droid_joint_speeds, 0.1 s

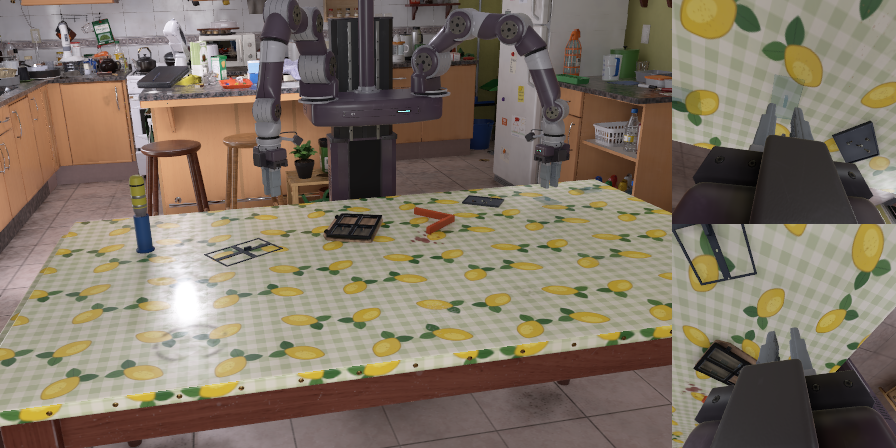R joints 30 34 34 91 1 21 27, 390 -380 111, 0 1 -100, -85 -52 -1, 20. L joints 44 44 38 73 1 24 -33, 361 476 58, 0 0 -100, 20 -98 0, 24. Torso joints 752. Base. Camera 2105 -515 602, -93 17 -33, 19 98 -3

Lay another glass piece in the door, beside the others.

[0.00, 0.00, 0.00, 0.00, 0.00, 0.00, 0.00, 0.79, 0.00, 0.08, 0.01, -0.05, 0.00, -0.04, 0.00, 0.75, 0.000, 0.000, 0.000, 0.00]
